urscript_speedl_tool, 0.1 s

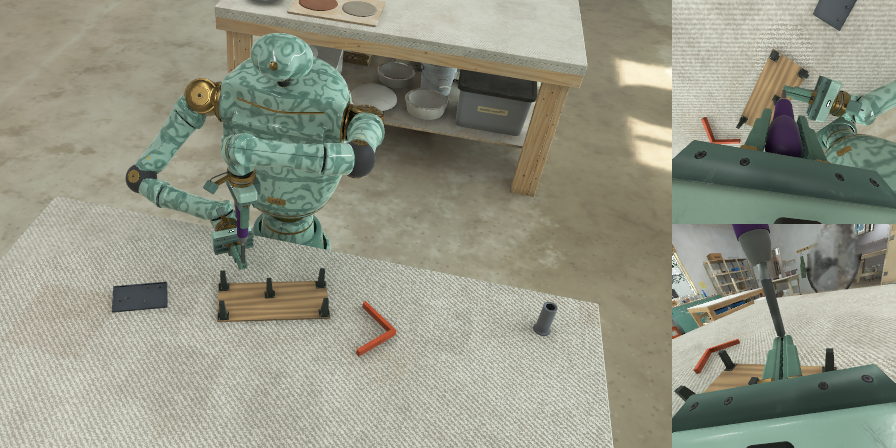R -163 1308 1359, 38 5 -92, -92 0 -38, 2. L -160 1141 1350, -1 100 0, -39 0 92, 35. Base. Camera 1441, 5 65 76, 100 -7 0

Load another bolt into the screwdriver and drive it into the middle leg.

speedl(in_tool([0.000, 0.000, 0.000, 0.00, 0.00, 0.00]), a=5) # right
rq_move(255) # right
speedl(in_tool([0.010, 0.005, 0.002, 0.00, 0.00, 0.00]), a=5) # left
rq_move(197) # left
set_base([0.000, 0.000, 0.00])
